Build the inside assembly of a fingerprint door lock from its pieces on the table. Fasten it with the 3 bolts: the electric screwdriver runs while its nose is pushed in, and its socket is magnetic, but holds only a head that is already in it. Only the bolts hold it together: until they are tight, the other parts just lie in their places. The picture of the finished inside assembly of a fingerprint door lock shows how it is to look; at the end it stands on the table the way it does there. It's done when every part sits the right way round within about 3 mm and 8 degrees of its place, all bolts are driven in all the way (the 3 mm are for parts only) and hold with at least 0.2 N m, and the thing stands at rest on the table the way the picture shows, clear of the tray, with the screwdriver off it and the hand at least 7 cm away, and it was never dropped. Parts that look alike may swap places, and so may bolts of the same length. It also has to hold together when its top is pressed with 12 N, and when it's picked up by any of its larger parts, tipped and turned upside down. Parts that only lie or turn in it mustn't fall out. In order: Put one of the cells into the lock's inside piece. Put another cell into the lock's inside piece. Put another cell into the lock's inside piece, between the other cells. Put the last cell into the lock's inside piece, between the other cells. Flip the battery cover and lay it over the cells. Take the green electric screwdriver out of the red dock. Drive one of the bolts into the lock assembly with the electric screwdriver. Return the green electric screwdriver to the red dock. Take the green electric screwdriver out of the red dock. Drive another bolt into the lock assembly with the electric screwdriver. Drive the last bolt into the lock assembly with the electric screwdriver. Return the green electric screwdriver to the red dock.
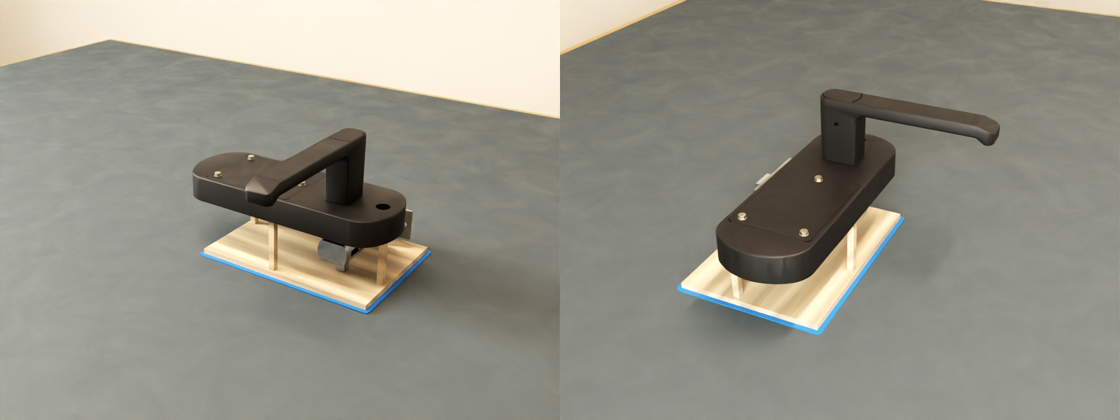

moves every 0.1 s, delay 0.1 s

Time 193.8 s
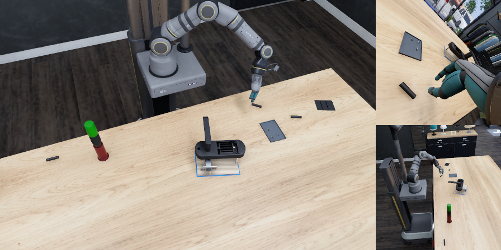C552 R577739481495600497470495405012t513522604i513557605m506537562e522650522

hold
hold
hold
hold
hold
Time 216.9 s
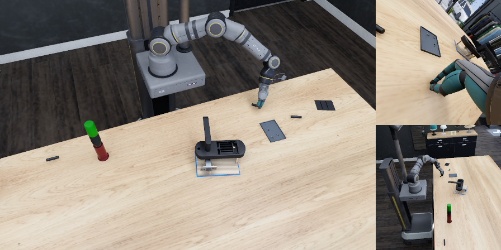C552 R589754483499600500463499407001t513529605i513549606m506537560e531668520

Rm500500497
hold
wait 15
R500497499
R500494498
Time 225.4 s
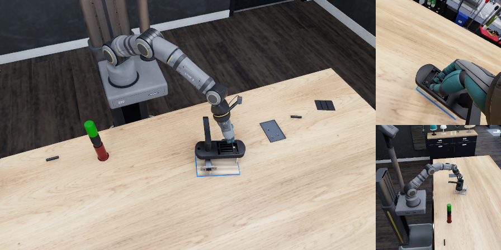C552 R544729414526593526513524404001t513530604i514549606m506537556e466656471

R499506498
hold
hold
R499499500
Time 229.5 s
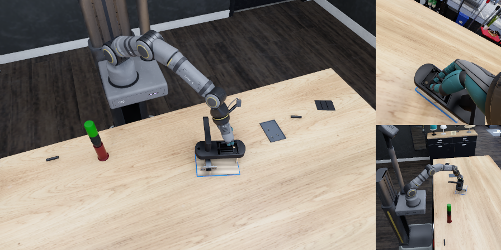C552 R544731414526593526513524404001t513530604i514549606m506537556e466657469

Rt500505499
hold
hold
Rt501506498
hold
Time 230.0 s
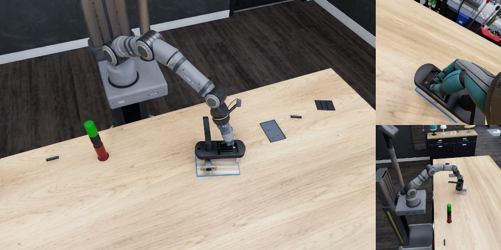C552 R544731414526593526513524404001t513529605i514549606m506537556e466657469

hold
R499500500t501505498
R500502500
R500505500500500501500
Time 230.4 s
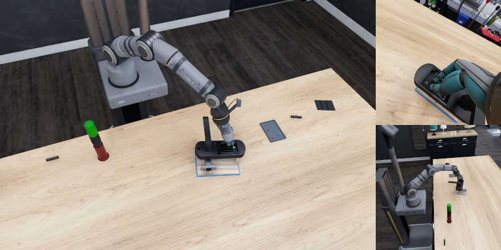C552 R544731414526593526513524404001t513530604i514549606m506537556e466657469

R499508500
R499510500
R498509500500499501500
R497508500
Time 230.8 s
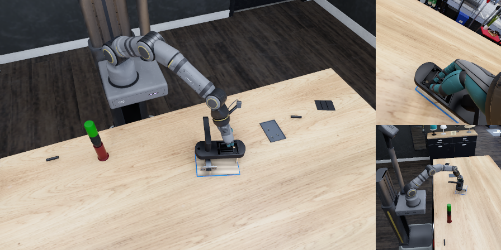C552 R544734414525593526513524404001t513529604i514549606m506537556e467658469

R496505500
R495503500
R496501500
R497501499
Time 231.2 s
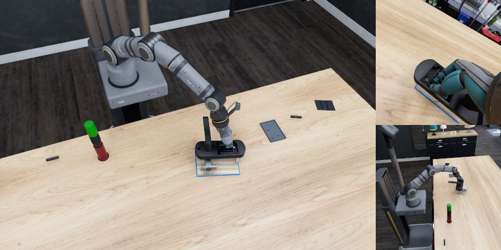C552 R543736414524593527514524404001t513529604i514549606m506537556e467659469

Rt500505499
hold
hold
hold
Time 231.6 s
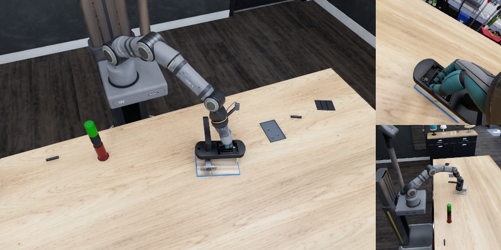C552 R542736414524593527514524404001t514529604i514549606m506537556e467659469

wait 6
Rt499503499i500497499
R498500500t500501500i500499500
Rt500499500i500501500
Rt500498500i500502500
Rt500497500i500502500
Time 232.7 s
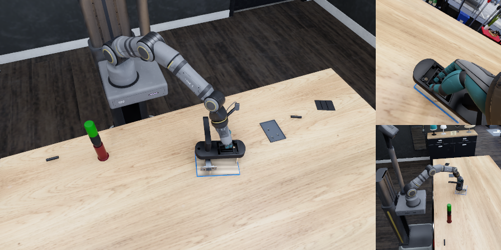C552 R542736414524593527514524404002t514529605i513550606m506537556e467658469

Rt499496500i500503500
Rt499495500
hold
Rt499495501
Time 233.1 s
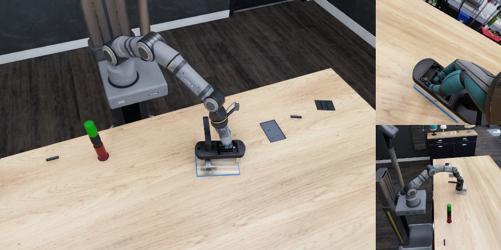C552 R542736414524593527514524404004t515528604i513553606m506537556e467658469

Rt499494501
hold
R500499501t498494501
Rt498493501
hold
Rt499493502
Rt499492502
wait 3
Rt499491502
hold
Rt499491501
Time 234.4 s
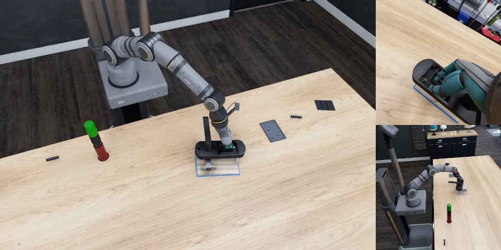C552 R542736413524593526514524404006t514526605i513553606m506537556e467658469

Rt499490501
hold
hold
Rt499490501
Rt499489501
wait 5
Rt498489502
hold
hold
hold
hold
Rt499488501
hold
hold
hold
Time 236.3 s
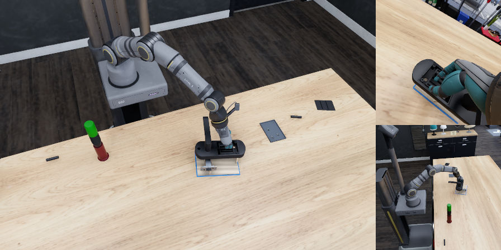C552 R542736414524593527514524404011t513521605i513553606m506537556e467658469

Rt500504500m500500502
Rt500510499i499500499m500501503
Rt500510499
Rm500501503
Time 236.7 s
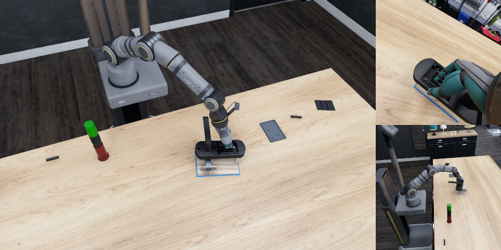C552 R542736414524593527514524404011t513521605i513553606m506537558e467658469

Rt500504499
hold
Rm499499501
hold
Rt500503499m500499501
hold
Rt500504500
hold
Rt500505500
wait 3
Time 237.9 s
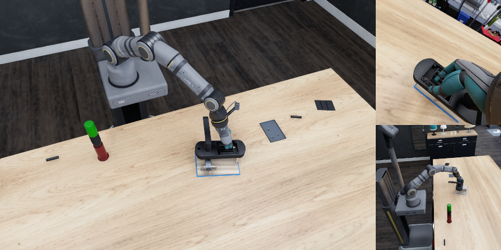C552 R542736414524593527514524404008t513525605i513554605m506536562e467658469

Rt500505498
hold
hold
hold
hold
Rt499506498
hold
hold
hold
hold
Rt500507499
hold
hold
hold
hold
hold
Rt500507498
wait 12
Rt501508497
hold
hold
hold
hold
Rt500508498
hold
hold
hold
hold
hold
hold
Rt501509498
Rt501509499
hold
hold
hold
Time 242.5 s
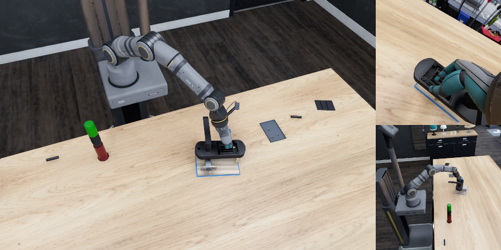C552 R542736414524593527514524404007t513526605i513554605m506536562e467658469

hold
hold
Rt500508497
hold
hold
hold
hold
hold
hold
hold
Rt501508497
hold
hold
hold
hold
hold
Rt501509498
hold
hold
hold
hold
hold
hold
hold
hold
hold
Rt500509498
hold
hold
hold
hold
hold
hold
hold
hold
hold
hold
hold
Rt501508498
hold
hold
hold
hold
hold
hold
hold
hold
hold
hold
hold
hold
Rt500508497
hold
hold
hold
hold
hold
hold
Rt501509498
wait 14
Rt500508498
hold
hold
hold
hold
hold
hold
R499499498
R499496498
R498491498
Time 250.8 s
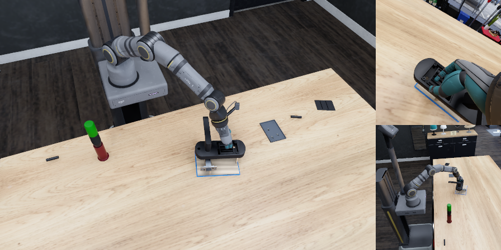C552 R542736414524593527514524404007t513525604i513554605m506536562e467658469

R495482497
R490474498t500494501i500503500
R483464496500501500500t500490501i500504500
R474458494i500503500m500500501
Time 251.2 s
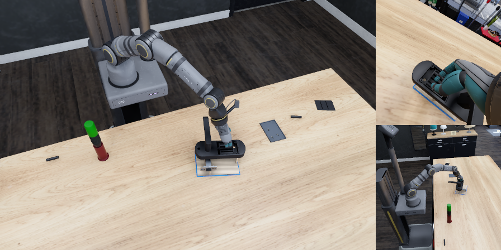C552 R541731414524593526514524404001t513532603i513554605m506536562e465656470

R466454489501501499500t500494501
R460454486501501499500
R456457482501501499500
R453460479501502499500
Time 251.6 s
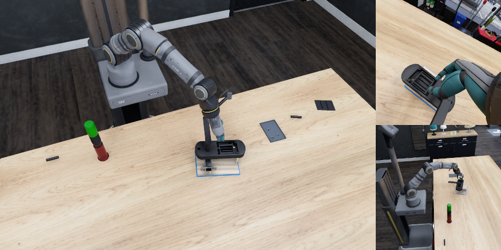C552 R531716410525593526512524404012t513522604i513557605m506536562e456646471

R450465477501502499500
R448468475501503498500
R446473475502503498500
R445476474502503498500
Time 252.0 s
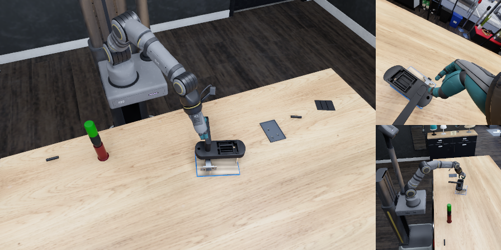C552 R514704403528592526510524404013t513521605i513557605m506536563e446639473

R443480474502504497500
R441483474502505497500
R440487475502506496500
R439491476502506496500
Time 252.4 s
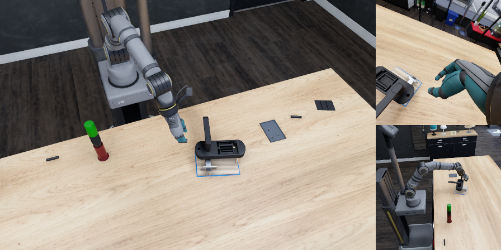C552 R495696394532591527507526404013t513521605i513557605m506536563e437636473

R439495478502506495500
R438498480502507495500
R437501483502508495500
R436504486502508494500
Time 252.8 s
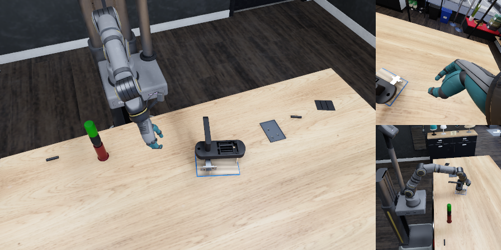C552 R474694386539588526501528404013t513521605i513557605m506536563e429635472

R436507489503509494500
R436510492503509493500
R437513495502509494500
R437517499501509494500
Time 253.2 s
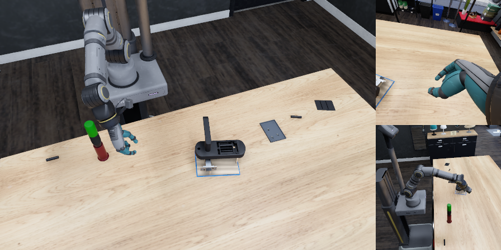C552 R452696382548584524493531405013t513521605i513557605m506536563e422635472

R437519503501508494500
R437521506501507494500
R439523508500506495500e474504502
R441525511499505496500
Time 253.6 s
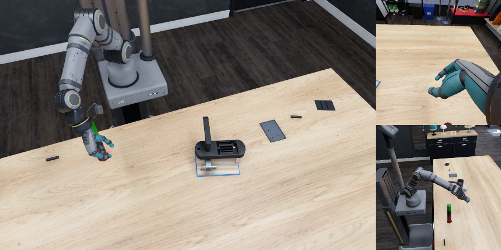C552 R431702382557580520486533407013t513521605i513557605m506536563e415635472

R443527514498503498500
R445528517497501499500
R446530519496499500500
R447531521495497501500
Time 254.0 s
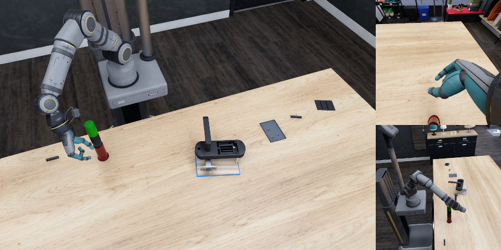C552 R411711387560578516483532407013t513521605i513557605m506536563e406637473

R447531522493494502500
R448531522492491504500
R449532523491488506500
R450532523490486507500
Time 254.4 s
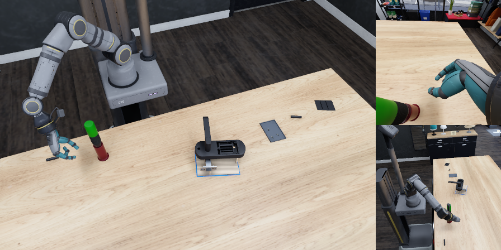C552 R392722394558580513489524404013t513521605i513557605m506536563e396640474

R451532523489483509500
R452531522488481510500
R454530519488479511500
R456528516488480510500
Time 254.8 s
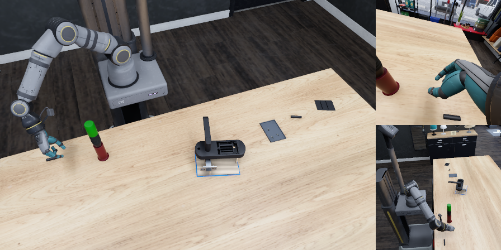C552 R374734402548587513506511401013t513521605i513557605m506536563e386647475

R460524512490482509500
R467520509492486507500
R477513505495491505500
R485508502497495503500
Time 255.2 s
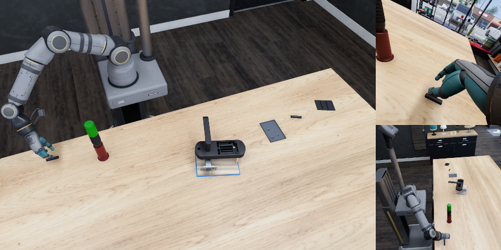C552 R359743406535593510527500404013t513521605i513557605m506536563e377656475

hold
hold
R500500500
hold
